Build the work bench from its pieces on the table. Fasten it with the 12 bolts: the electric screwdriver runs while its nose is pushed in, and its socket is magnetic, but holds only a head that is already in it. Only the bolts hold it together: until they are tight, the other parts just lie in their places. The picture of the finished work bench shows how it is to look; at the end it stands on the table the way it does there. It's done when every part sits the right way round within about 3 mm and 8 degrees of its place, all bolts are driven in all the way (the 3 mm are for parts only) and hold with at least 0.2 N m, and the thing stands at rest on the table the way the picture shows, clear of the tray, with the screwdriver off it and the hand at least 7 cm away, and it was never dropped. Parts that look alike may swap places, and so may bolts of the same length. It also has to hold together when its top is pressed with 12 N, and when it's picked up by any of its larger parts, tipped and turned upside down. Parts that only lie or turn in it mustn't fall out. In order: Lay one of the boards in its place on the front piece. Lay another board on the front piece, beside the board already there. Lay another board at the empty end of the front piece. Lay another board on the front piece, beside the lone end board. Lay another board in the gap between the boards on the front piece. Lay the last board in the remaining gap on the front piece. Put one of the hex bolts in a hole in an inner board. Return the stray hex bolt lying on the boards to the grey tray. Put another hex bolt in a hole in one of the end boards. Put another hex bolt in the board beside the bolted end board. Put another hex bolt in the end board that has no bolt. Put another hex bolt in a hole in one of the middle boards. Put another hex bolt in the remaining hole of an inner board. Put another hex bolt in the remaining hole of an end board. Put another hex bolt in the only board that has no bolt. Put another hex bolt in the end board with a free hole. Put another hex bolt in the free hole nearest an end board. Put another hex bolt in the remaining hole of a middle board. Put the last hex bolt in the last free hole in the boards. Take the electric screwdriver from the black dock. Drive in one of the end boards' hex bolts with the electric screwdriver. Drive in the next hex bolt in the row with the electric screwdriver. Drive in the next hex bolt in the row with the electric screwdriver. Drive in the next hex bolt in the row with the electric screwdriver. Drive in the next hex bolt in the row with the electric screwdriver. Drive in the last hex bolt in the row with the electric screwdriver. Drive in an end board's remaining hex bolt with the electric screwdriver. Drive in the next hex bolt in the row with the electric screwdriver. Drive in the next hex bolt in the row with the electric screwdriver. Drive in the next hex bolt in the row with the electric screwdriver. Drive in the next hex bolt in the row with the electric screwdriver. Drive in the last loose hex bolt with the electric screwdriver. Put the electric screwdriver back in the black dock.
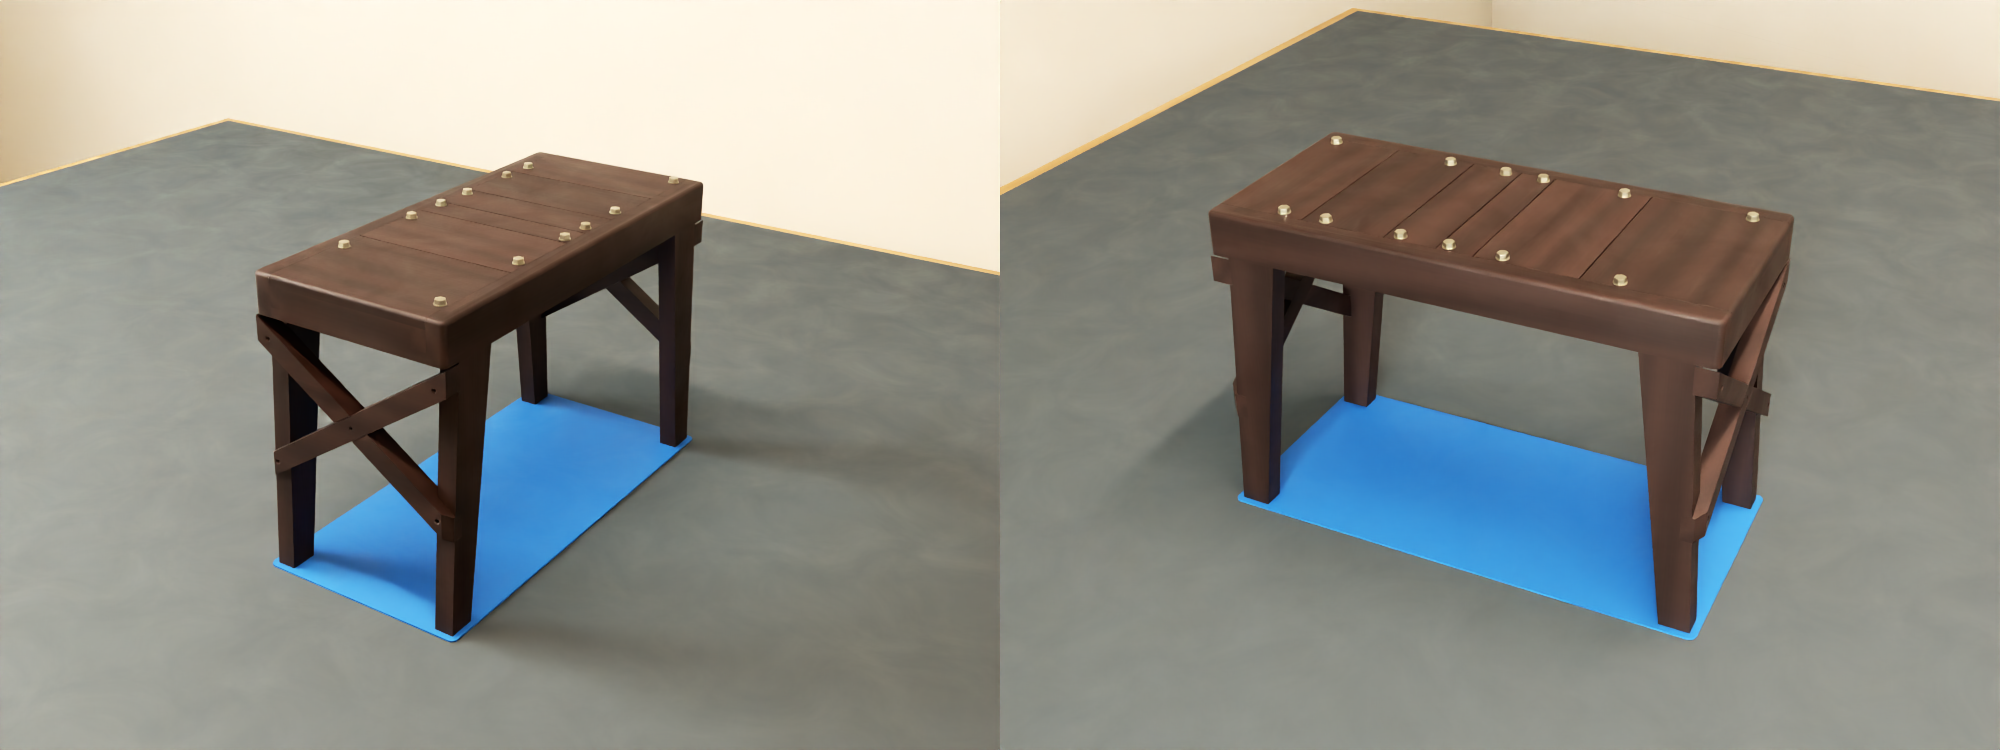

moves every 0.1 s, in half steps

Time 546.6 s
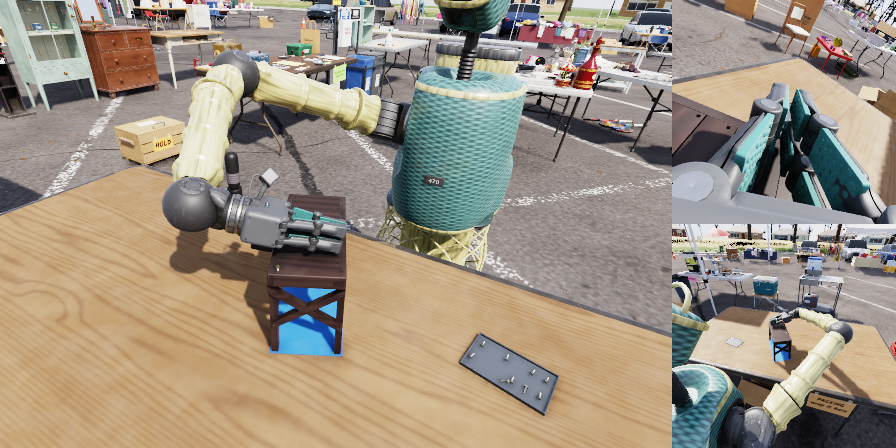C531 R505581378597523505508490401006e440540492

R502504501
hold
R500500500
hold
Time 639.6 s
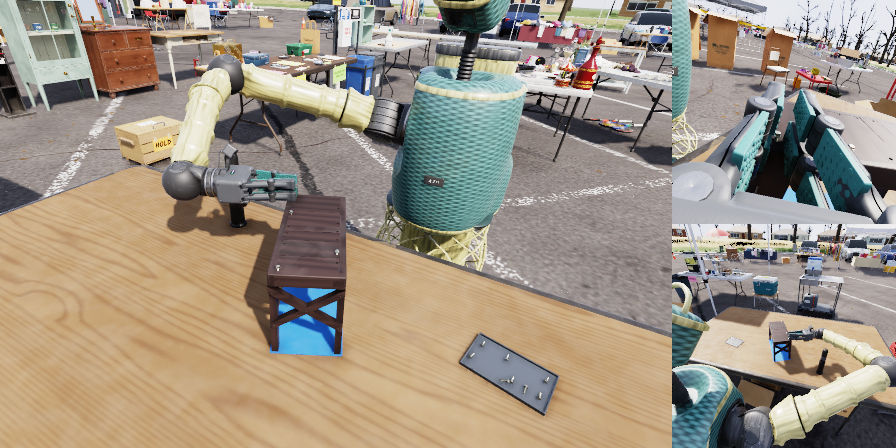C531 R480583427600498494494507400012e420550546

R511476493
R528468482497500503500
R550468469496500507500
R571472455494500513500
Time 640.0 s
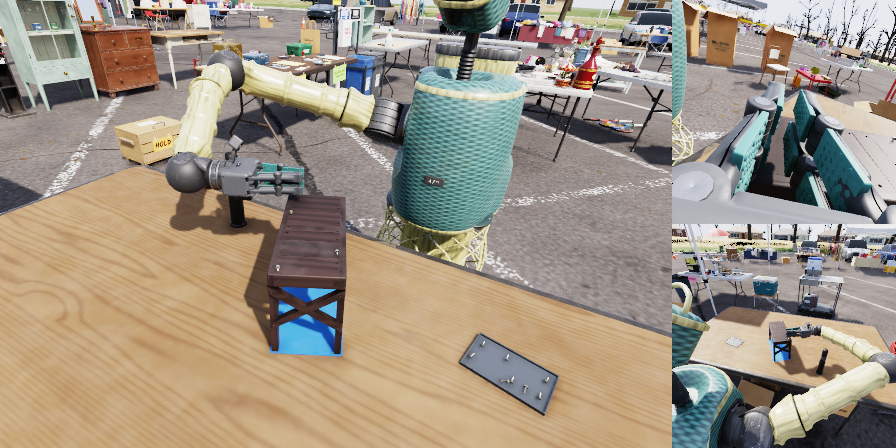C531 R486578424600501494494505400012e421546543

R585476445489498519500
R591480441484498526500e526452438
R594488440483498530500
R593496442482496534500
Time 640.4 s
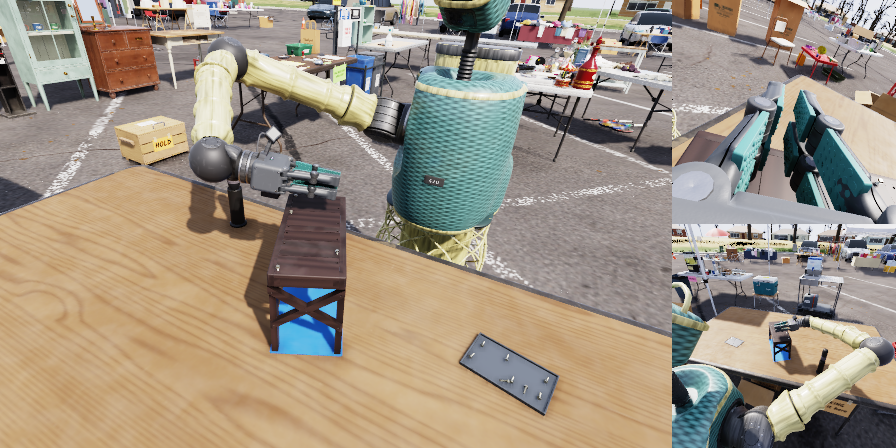C531 R505574411598518496497494400012e427535529

R594504440479494537500
R594514440478494539500e554436425
R591524441477490543500
R587532442478488545500
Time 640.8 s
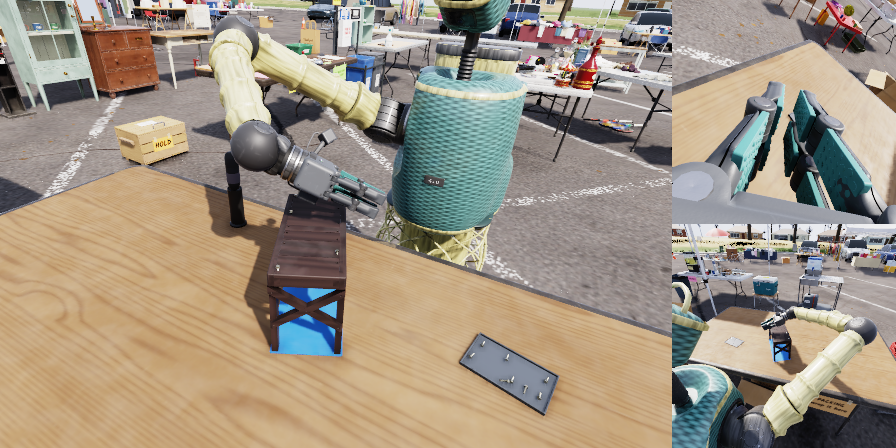C531 R525577399590544497507479403012e439521512

R587540442477486546500e582434417
R584544443477484546500
R580548444479480547500
R579552446482478547500
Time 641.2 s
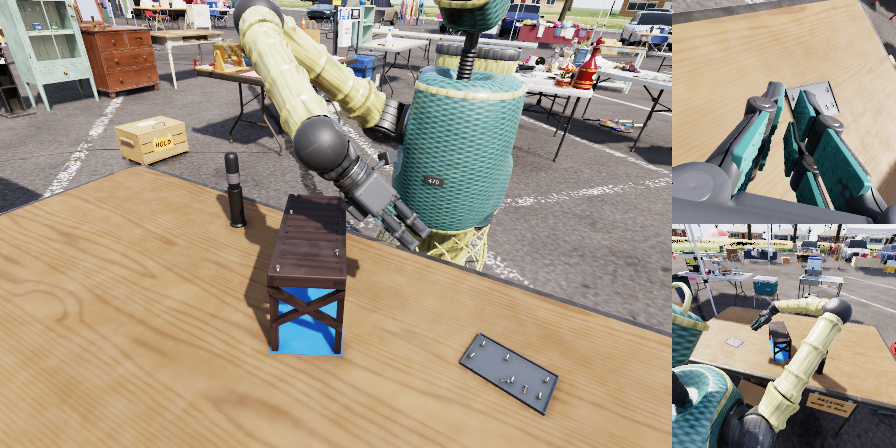C531 R543586387570571498529469409012e459507493

R580554444484478547500e627448413
R579554446486476545500
R579552446488476545500
R580550447491476542500e646478421
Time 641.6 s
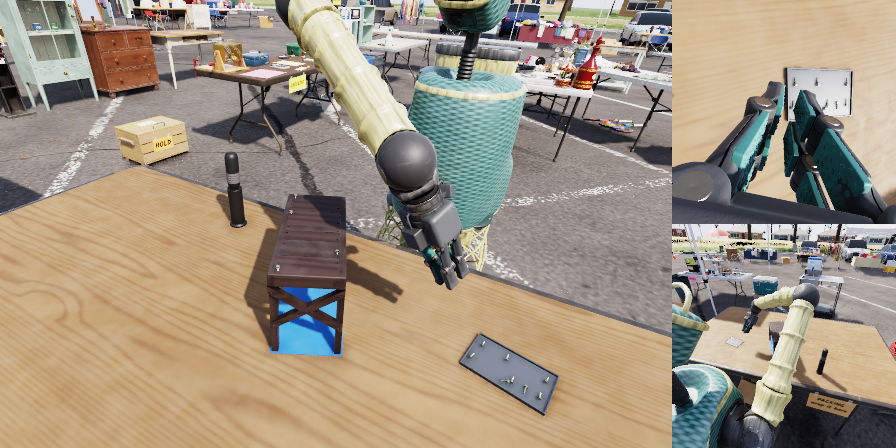C531 R558596376547588501551473418012e488498475

R582552446492476540500
R579554443493478536500
R577550445496480533500e634520432
R576550449497482529500
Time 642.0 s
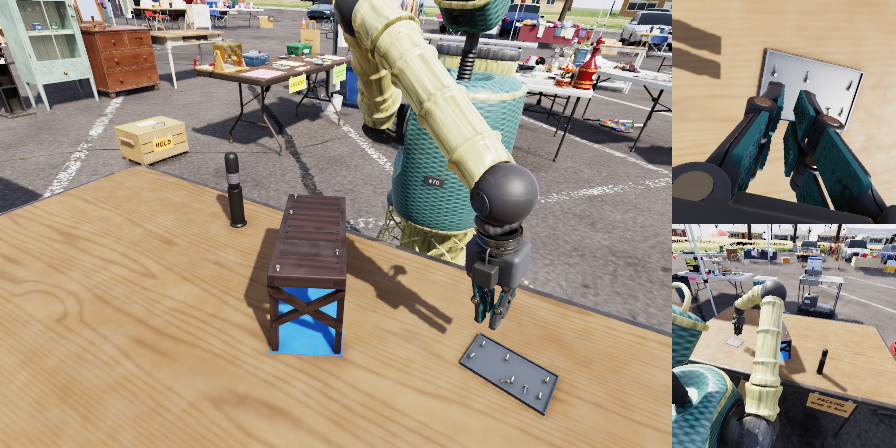C531 R577608363518598503572489432012e518500459

R571550452498486524500
R567548457499488517500
R558544462500492513500
R541542472498494509500e545544467
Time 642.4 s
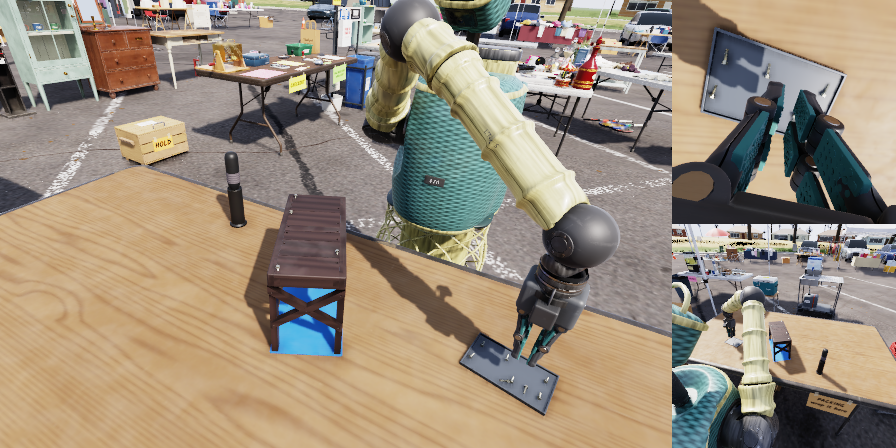C531 R592619354504600504579499439012e540509448

R525538482e512540473
R509528492499500502500e491528482
R501518498
hold
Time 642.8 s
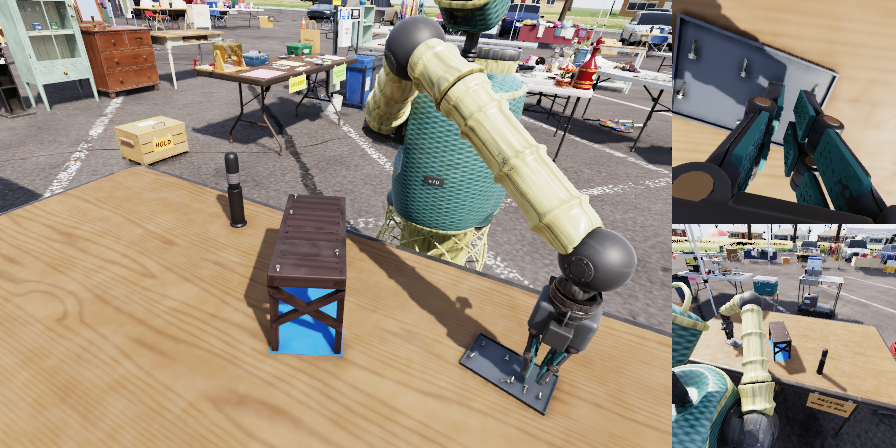C531 R595625352502600503580501440012e541515444

hold
hold
hold
hold
hold
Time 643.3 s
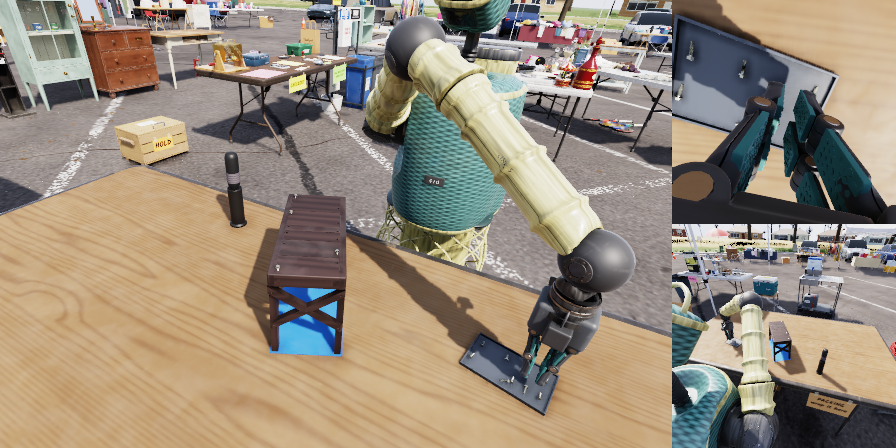C531 R595625352502600503580500440012e541515444

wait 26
R500502500
R500508500
R500514500
R500522500
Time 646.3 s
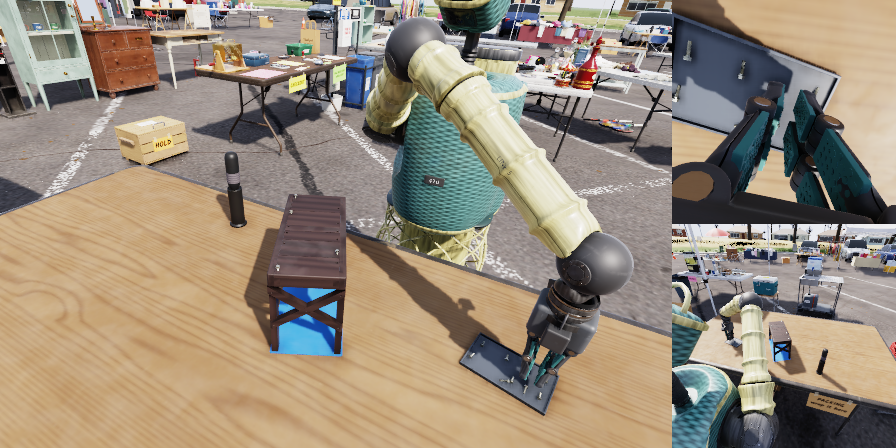C531 R595627352502600503580500440012e541516444

R499522502
R499520502e494512495
R498514499
R498510499
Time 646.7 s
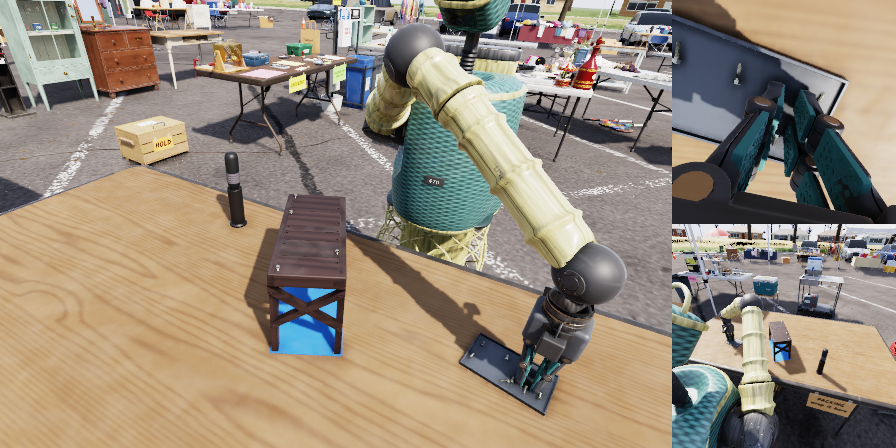C531 R595631352502600503580501440012e540518442

hold
R502502501
R502502501500500500488
hold
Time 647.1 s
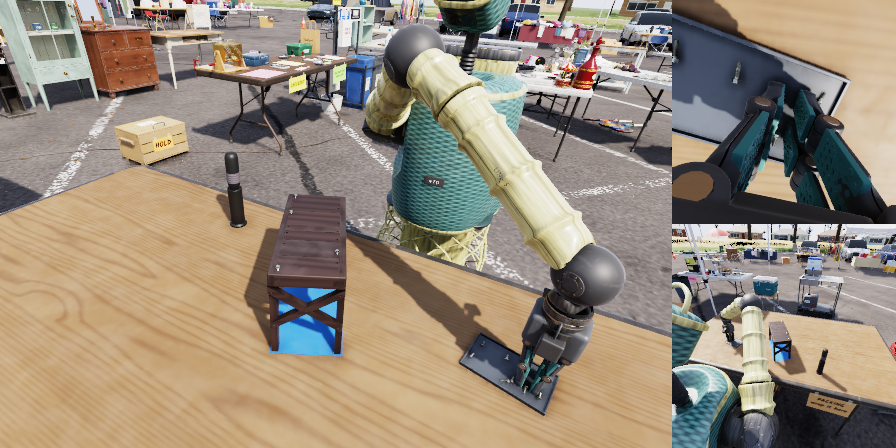C531 R595632352502600503580500440012e540518442

hold
R500502500
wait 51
R500500500
R500492500
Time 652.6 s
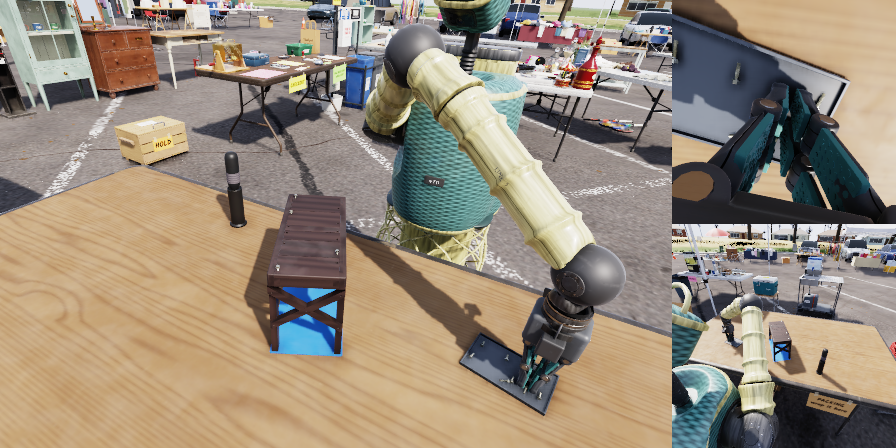C531 R595632352502600503580500440006e540518442

R496482502
R482466509500502497500
R467456517498504493500
R451448524497510487500
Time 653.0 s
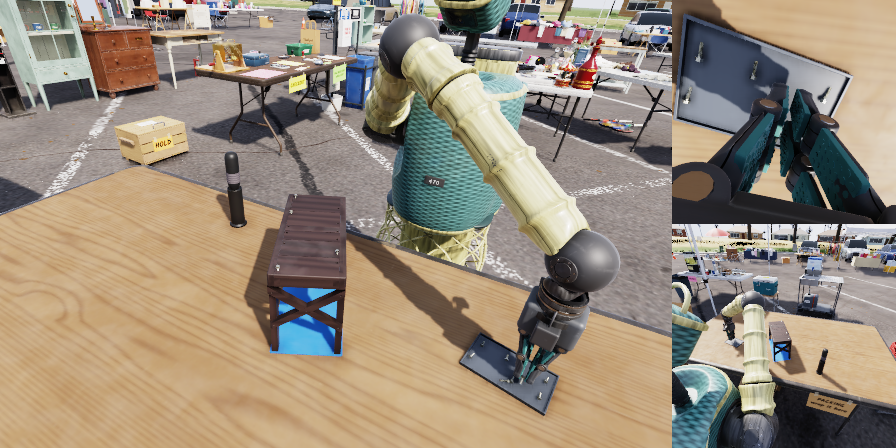C531 R591625353504600502579498438006e536513446

R439444533500516482500e404458543
R430438538501522474500
R423436540501526467500
R423432540502528463500
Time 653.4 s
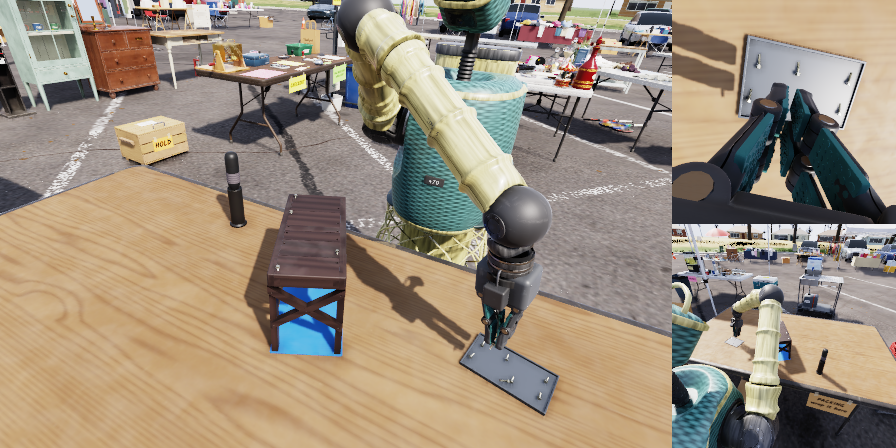C531 R577613361522598499567484427006e513504457

R425432539503532459500e349496572
R427432541507534454500
R425432539510534451500
R425430539514534449500
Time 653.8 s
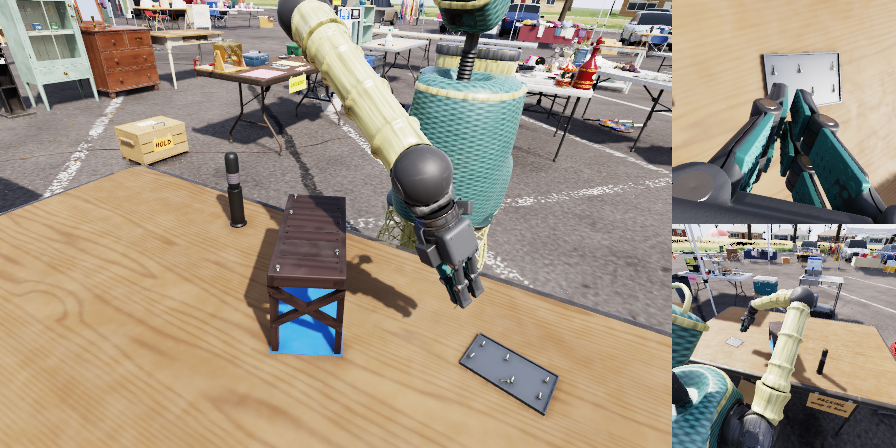C531 R561598369551586493539470413006e482504473

R423434540516532446500
R420438540519528446500e364568582
R414442540521526447500
R410450542522522448500
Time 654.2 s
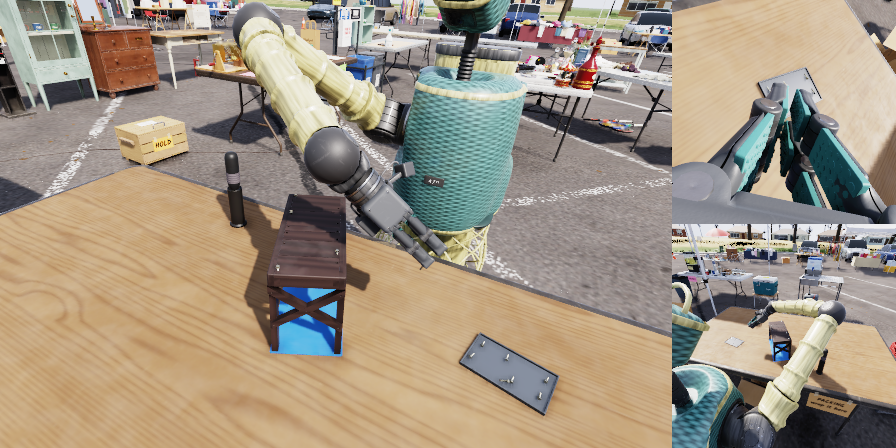C531 R544584378577562488507473404006e454516492

R410460545523518451500e403578578
R406470544523516454500
R404478543520512460500
R406486544518508466500e442564569
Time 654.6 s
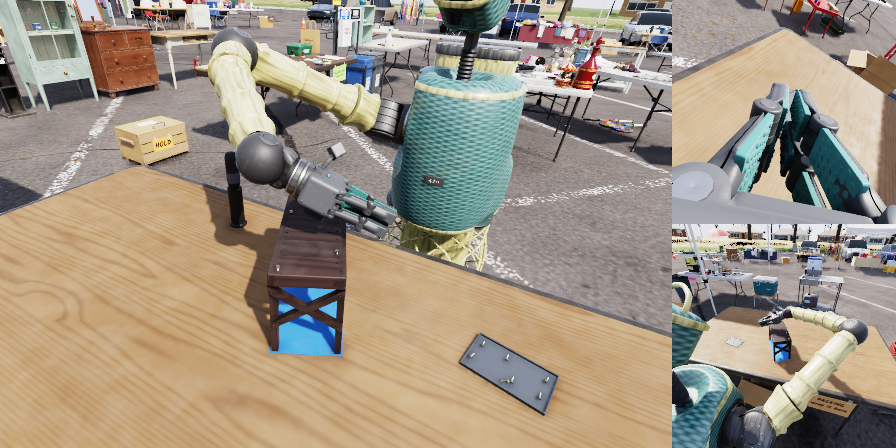C531 R523577387592536485488490401006e436530508

R411496541515506473500
R424504535509504479500
R444508526506500487500
R471516513
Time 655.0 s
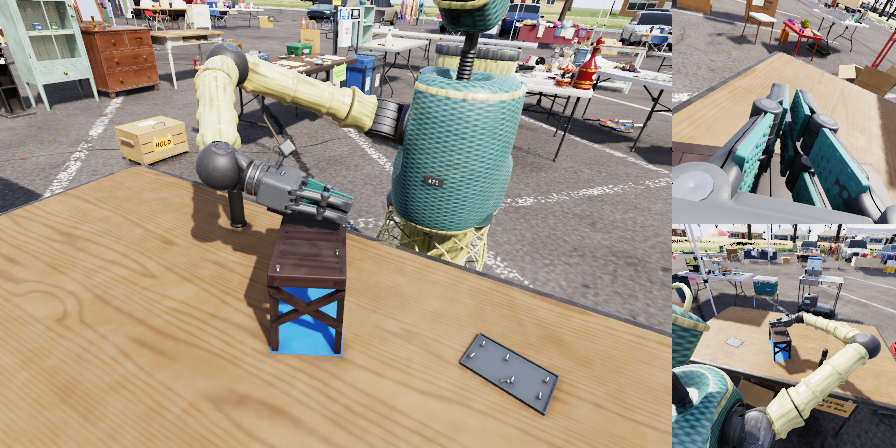C531 R507577395596523484484499401006e428539520

R492516504
R500510500
hold
hold
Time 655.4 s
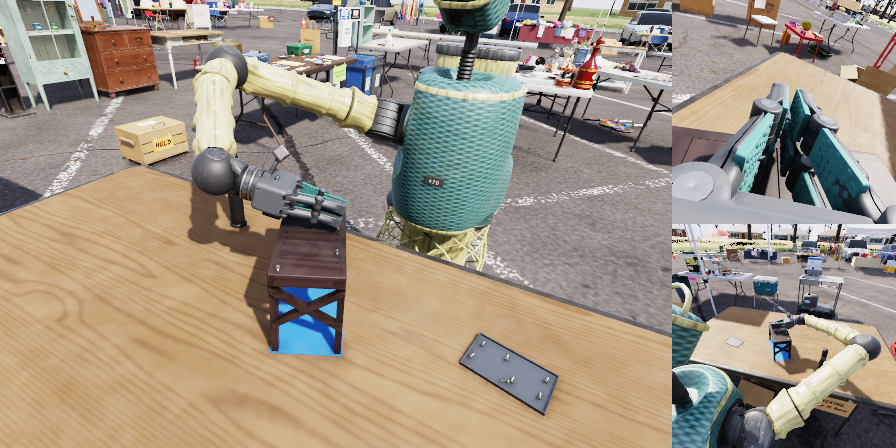C531 R506579396596522485485500401006e428541520

hold
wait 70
R501502498
R501504498
R500506500
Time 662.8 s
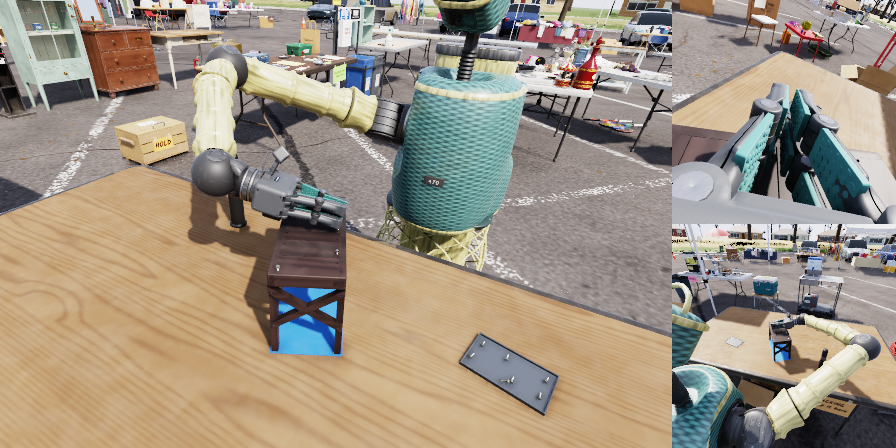C531 R506580395596522485485500401006e428541520

R500506500
R500506500
hold
R500502500
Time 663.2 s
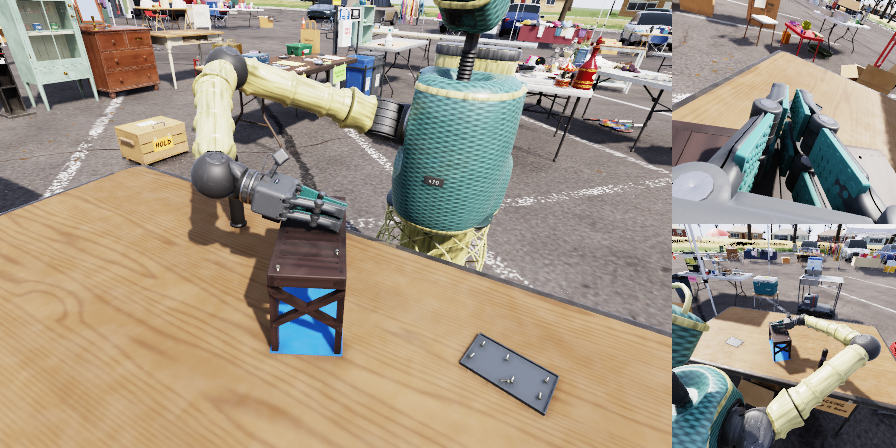C531 R505581395596522485485500401006e428541519

hold
R500504500
hold
R500500500
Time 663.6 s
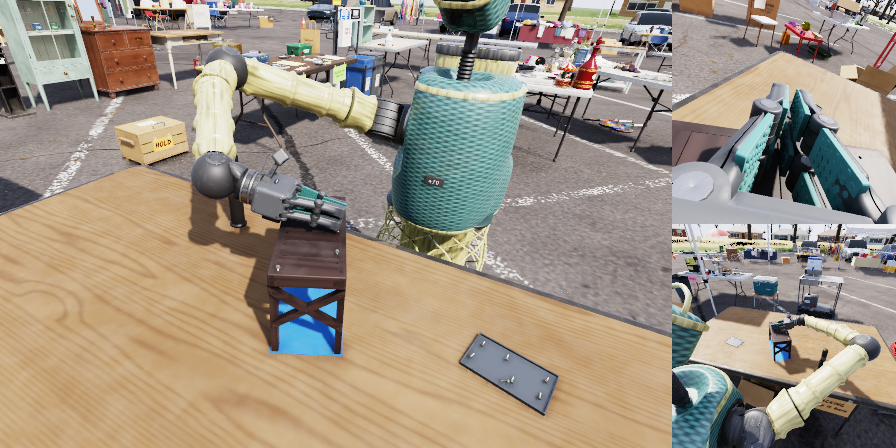C531 R505581395596522485485500401006e427541519

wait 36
R502500501
hold
hold
R502500501
R502502501
R502504501
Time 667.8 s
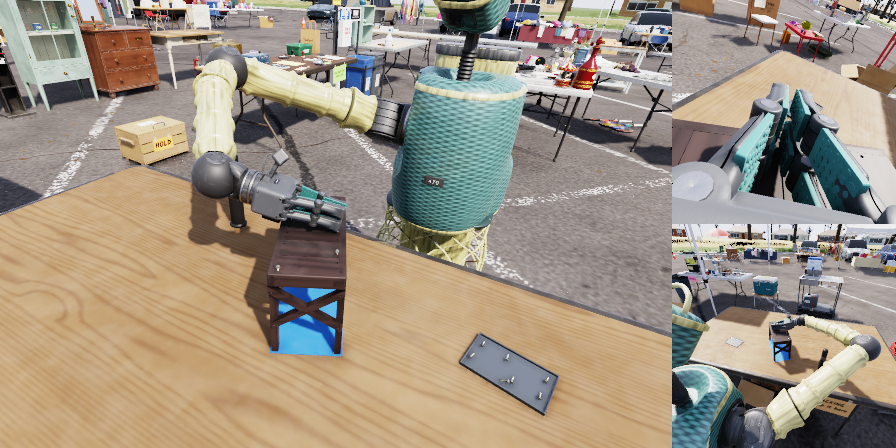C531 R505581396596522485485500401006e427541520

R500504500
R501504498
R501504498
R501504498
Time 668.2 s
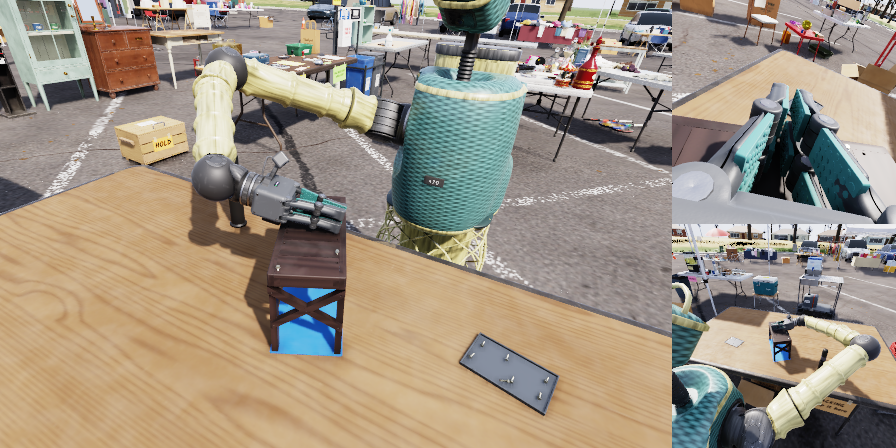C531 R505582396596522485485500401006e427542519

hold
R502502501500500500515
R503502500500500500505
hold
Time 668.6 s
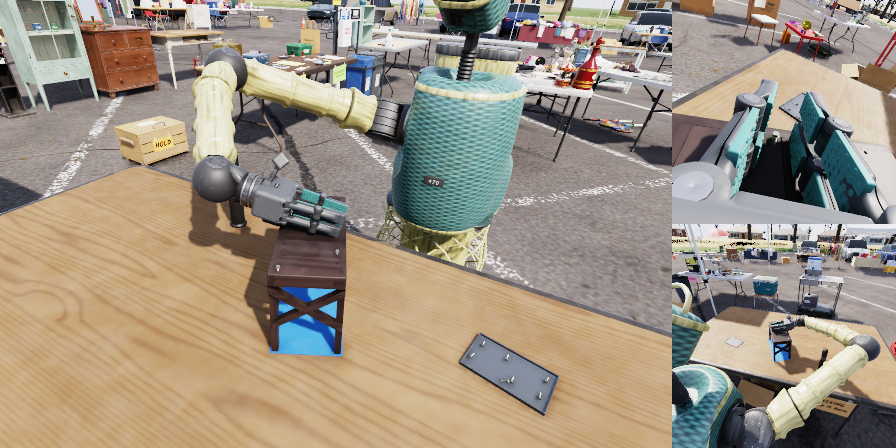C531 R505583396596522485485500401014e427542519

hold
hold
hold
hold
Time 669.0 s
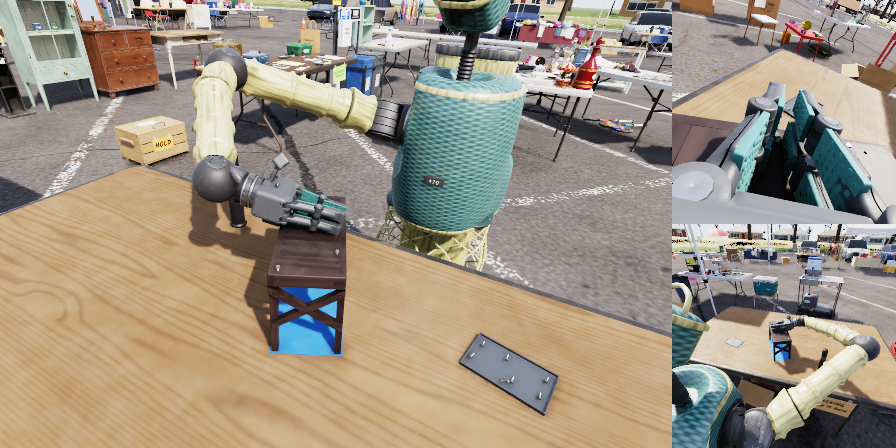C531 R505583396596522485485500401011e427542519

hold
hold
hold
hold
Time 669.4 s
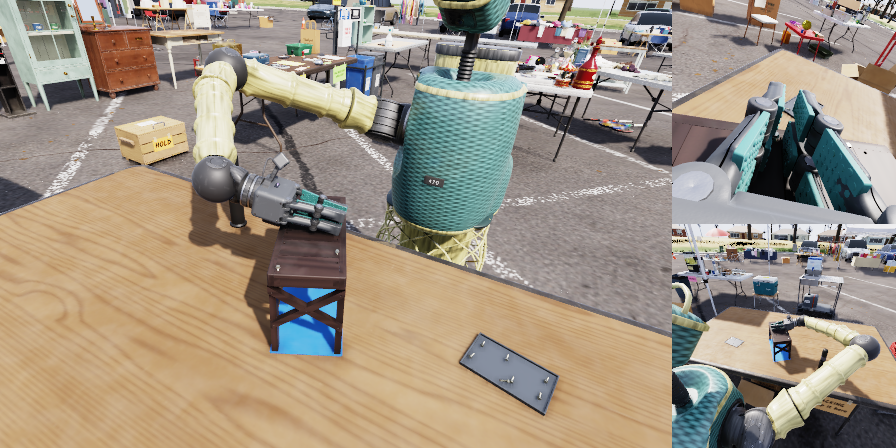C531 R505583396596522485485500401011e427542519

hold
hold
hold
hold
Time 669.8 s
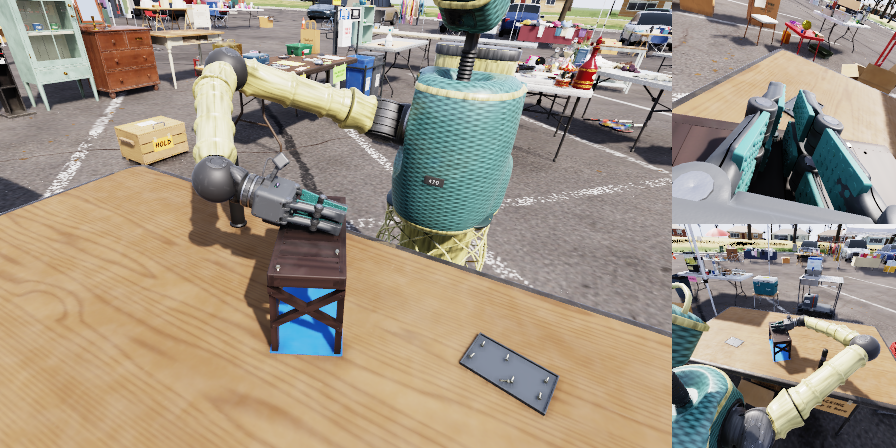C531 R505583396596522485485500401011e427542519

hold
hold
hold
hold
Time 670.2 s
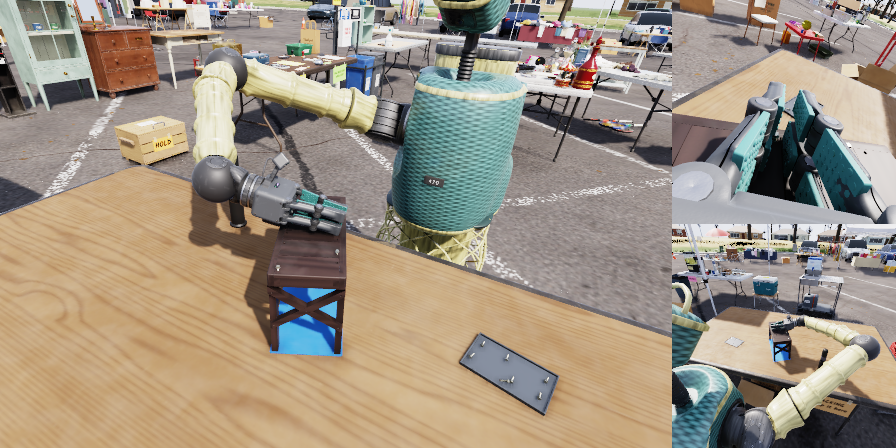C531 R505583396596522485485500401011e427542519

hold
hold
hold
hold
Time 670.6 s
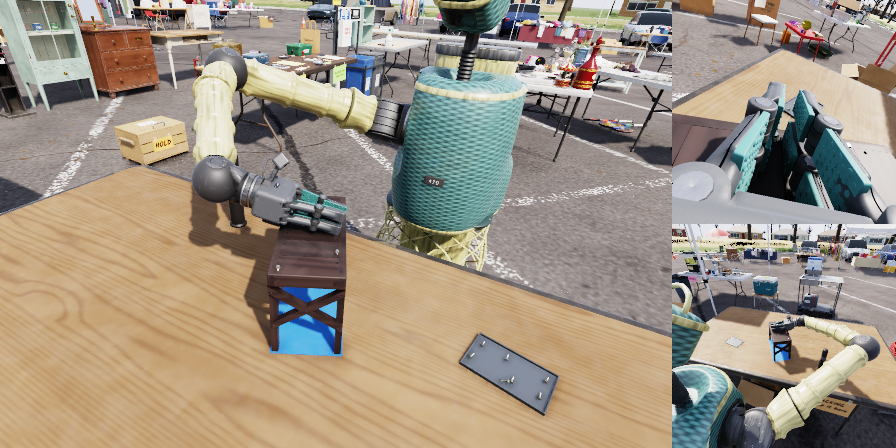C531 R505583396596522485485500401011e427542519

hold
hold
hold
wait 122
R500496500
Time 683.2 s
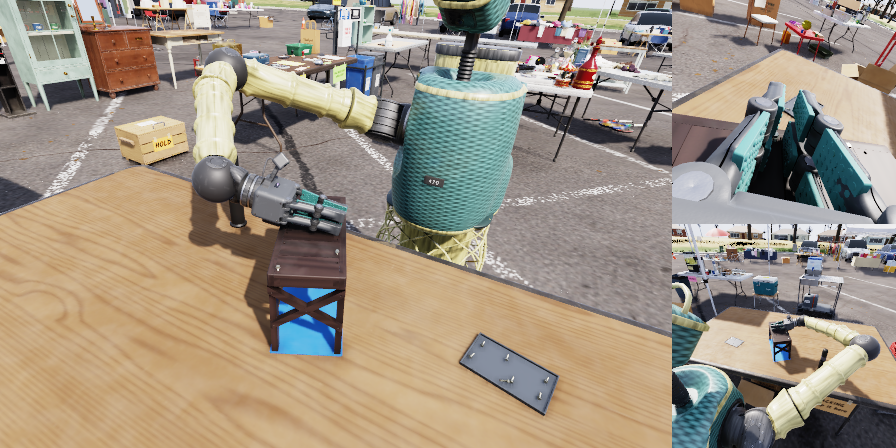C531 R505583396596522485485500401011e427542519

R500488500
R508480496497500503500
R530480489489498507500
R551486480476494514503
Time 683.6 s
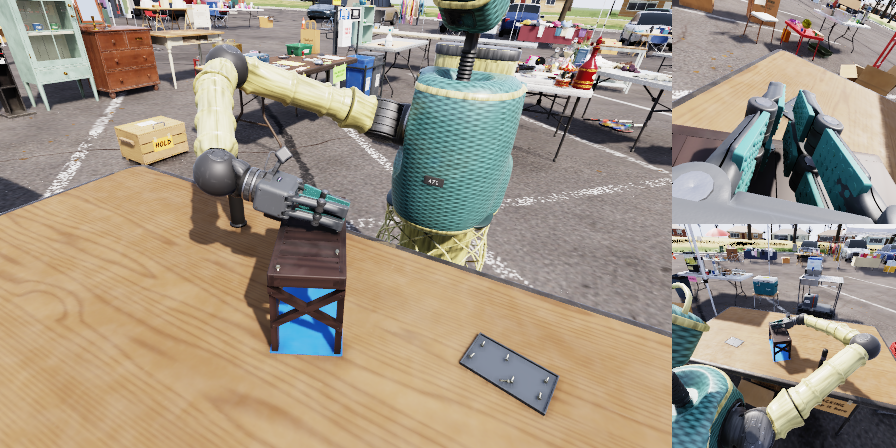C531 R508579395596524485485496401011e428540518

R560498475458488522503
R560504475447482529503
R556508476442478532495e517492464
R550510477441476534500
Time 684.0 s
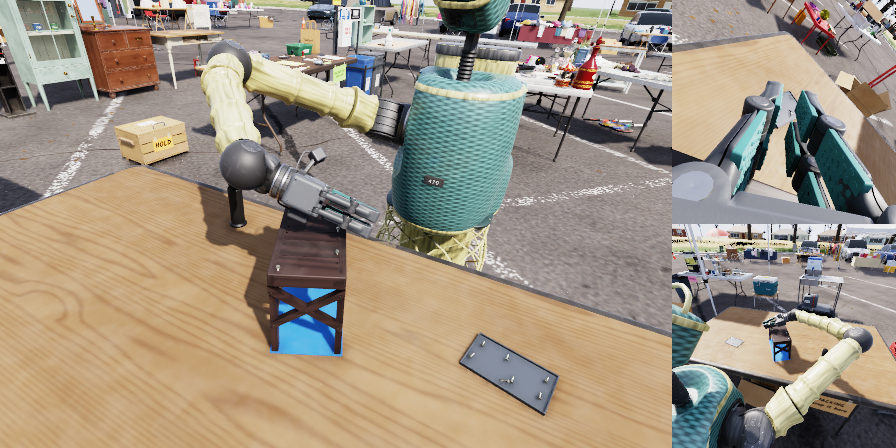C531 R520580389592537486502459409015e432537511

R545512480442472532500
R542510481442470532500
R539512481443468534500e518490469
R538512482446464533500
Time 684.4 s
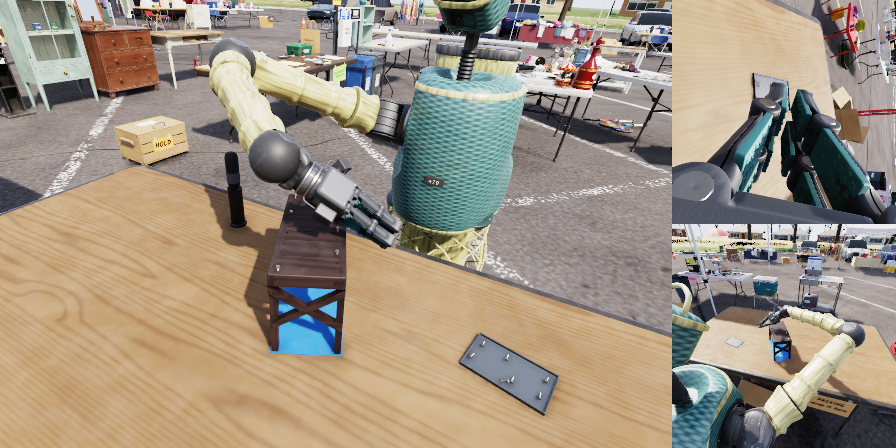C531 R530583385584552486534429438008e436535503

R535512483449462533500
R535512483449460533500
R534512484450458531500
R531514484453456531500e524494465
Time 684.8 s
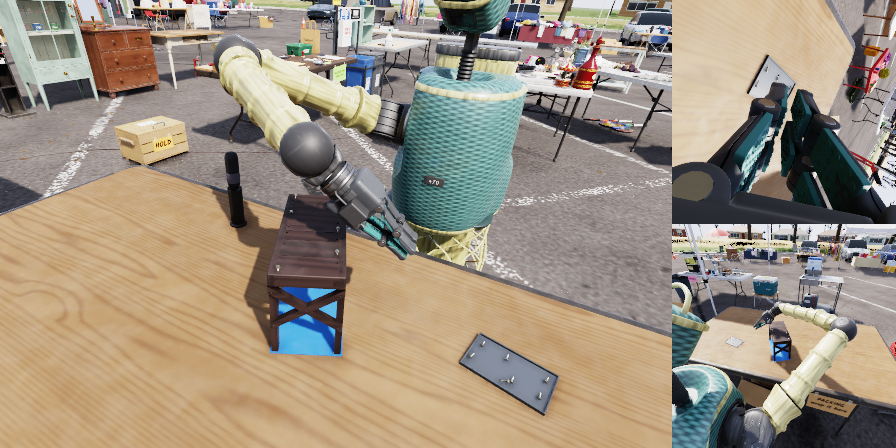C531 R537585381574566487564425483008e442532496

R528518485456454531500
R528518485457452532500
R528518485460448532500
R528518485462446530500e529498459
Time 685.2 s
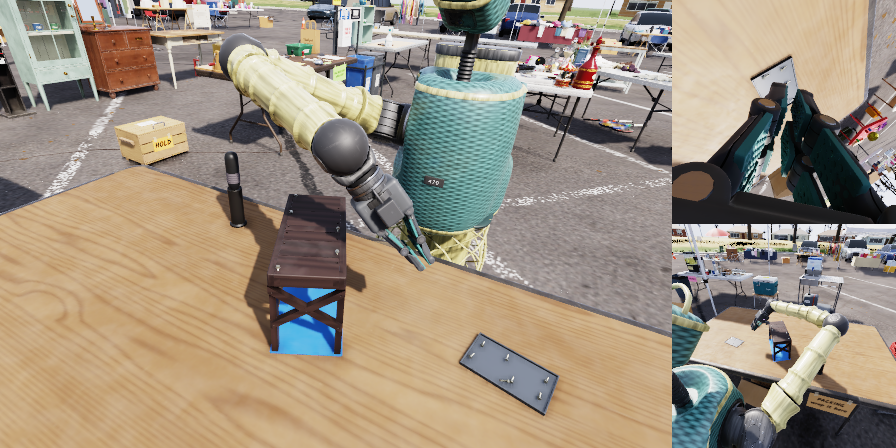C531 R543589378561578489577444532008e448530487

R527520483464446530500
R525522482467444530500
R527524483470442530500
R527526483470440530500e535502459
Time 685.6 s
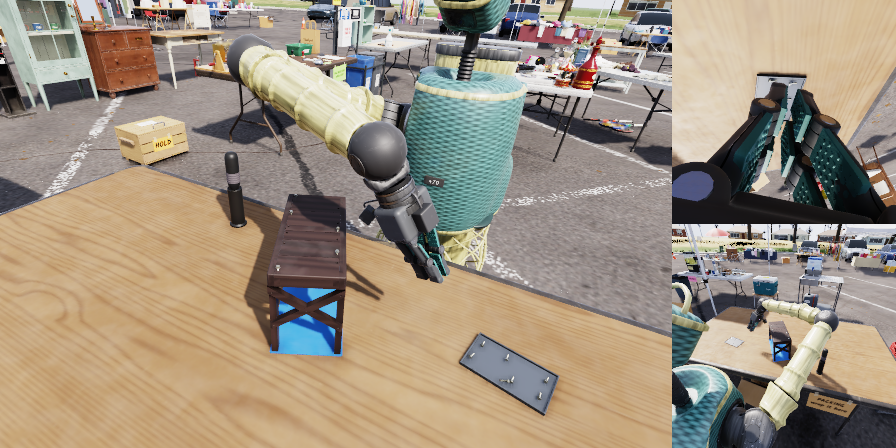C531 R549594374547588492563473573008e455530478

R524524484473440529500
R524526484477438528500
R527528483480438527500e540506455
R525532482481436529500
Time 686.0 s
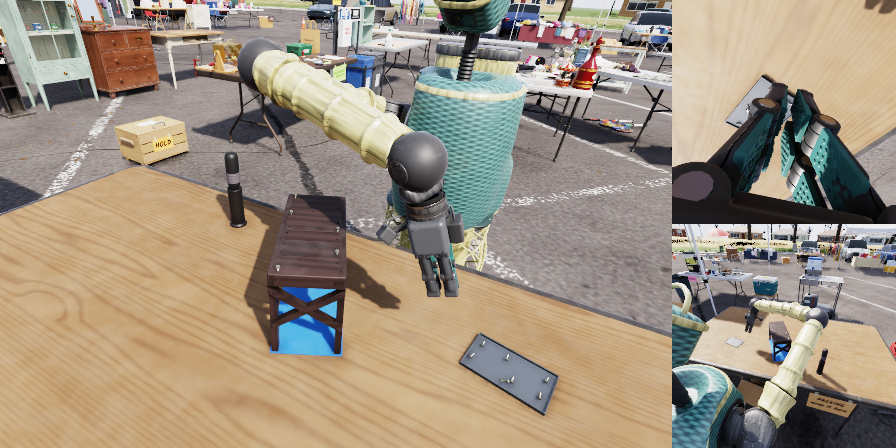C531 R554600370531595493525499597008e463531469

R523532482486434530500
R525534482488434529500e548508454
R528536482491434526500
R528542479494434526500
